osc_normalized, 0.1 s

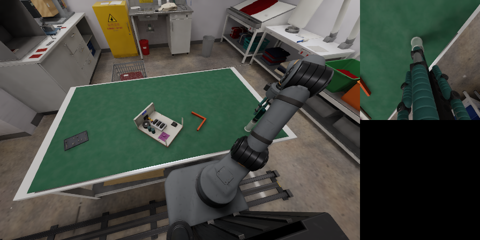R 376 -456 190, 0 1 -100, -26 -97 -1, 56. Base. Camera 12 153 772, 58 -13 -80, -22 -98 0

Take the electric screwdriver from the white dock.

[-0.002, -0.001, -0.088, 0.000, 0.000, 0.000, 0.12, 0.000, 0.000, 0.000]
